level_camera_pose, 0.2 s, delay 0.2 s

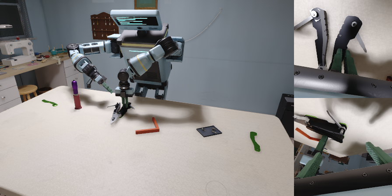R -254 495 1246, 72 64 -26, -10 47 87, 110. L -143 554 1131, -1 100 0, 99 1 -16, 7. Base. Camera 601, 0 40 91, 100 0 0
R436624561572564474490547587110 L464638533499600500599501484007 B500500500

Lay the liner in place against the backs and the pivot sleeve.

L464639532499600500599501484000
